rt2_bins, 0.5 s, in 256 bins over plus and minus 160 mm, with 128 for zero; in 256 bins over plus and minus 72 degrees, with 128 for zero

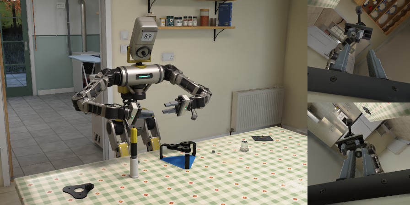R 518 -183 249, 4 99 -15, -53 -11 -84, 15. L 519 -90 270, -1 -100 -4, 49 -4 87, 36. Base. Camera 2004 -1005 703, -85 48 -23, 49 87 0

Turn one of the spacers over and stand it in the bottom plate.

0 130 145 144 140 124 131 254 129 124 128 125 128 129 171 128 128 128
